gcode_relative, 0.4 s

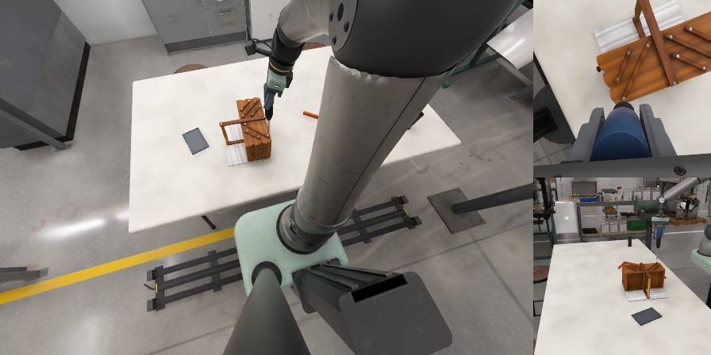R 449 -2 356, 9 25 -96, 94 -34 0, 34. Base. Camera -10 134 799, 39 -11 -91, -28 -96 0

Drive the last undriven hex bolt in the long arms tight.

G91 G1 X0.1 Y-5.2 Z1.6 A0.1 B0.0 C11.8 S24.3
